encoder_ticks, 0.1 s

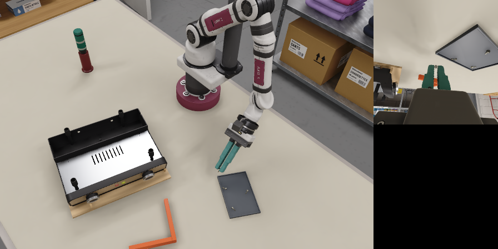R joints -84 40 128 -102 48 -28, 197 315 51, 67 6 -74, -8 100 1, 6. Camera 691 695 970, -44 -48 -76, -75 66 1
1096,2508,3508,890,2598,1726,6

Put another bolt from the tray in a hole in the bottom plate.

1223,2412,3556,1065,2470,1604,0
